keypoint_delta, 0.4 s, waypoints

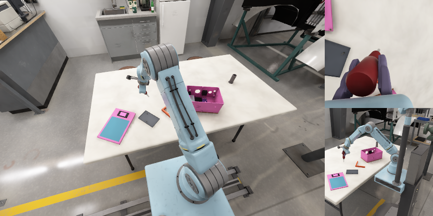R -153 582 669, -26 88 39, -5 -41 91, 34. Base. Camera 1566, 0 78 63, 100 0 0

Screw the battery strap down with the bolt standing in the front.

R463506454460488456485523444 B500500500
